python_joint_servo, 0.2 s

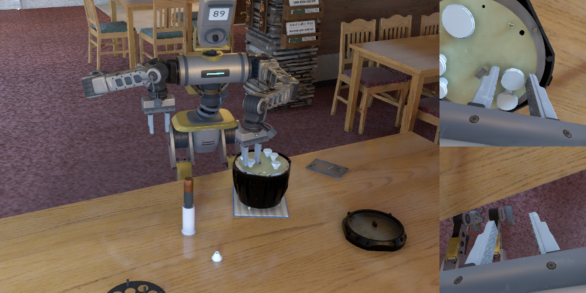R joints 90 64 -70 118 99 -108 50, 370 -270 243, 0 0 -100, 9 -100 0, 46. L joints 90 3 -82 50 85 -96 64, 558 20 180, 0 0 -100, 28 -96 0, 39. Torso joints 360. Base. Camera 2046 -490 991, -87 23 -44, 25 97 2
right.servo_j([1.565, 1.120, -1.216, 2.052, 1.736, -1.883, 0.872])
right.gripper.move(0.046)
left.servo_j([1.573, 0.049, -1.426, 0.877, 1.478, -1.680, 1.112])
left.gripper.move(0.039)
torso.move(0.360)
base.move(0.000, 0.000, 0.000)

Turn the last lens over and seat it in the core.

left.servo_j([1.585, 0.050, -1.418, 0.882, 1.482, -1.694, 1.116])
